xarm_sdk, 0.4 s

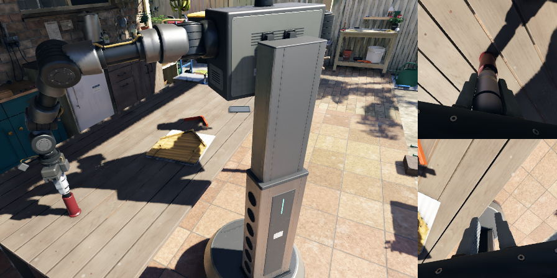R 451 -171 237, 0 0 -100, 0 -100 0, 25. L 140 775 139, 0 -1 -100, 99 -15 0, 32. Base. Camera -753 518 767, 80 -30 -51, -38 -93 -4
right.set_servo_cartesian([450.8, -170.8, 236.8, 179.9, -0.1, 0.0])
right.set_gripper_position(197)
left.set_servo_cartesian([139.7, 774.7, 138.5, 179.7, 0.4, 81.6])
left.set_gripper_position(249)
base.move(0.0, 0.0, 0.0)

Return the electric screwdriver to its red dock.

right.set_servo_cartesian([450.8, -171.0, 236.8, 179.9, 0.0, 0.0])
left.set_servo_cartesian([140.3, 773.6, 133.2, 179.7, 0.4, 81.6])
left.set_gripper_position(1)
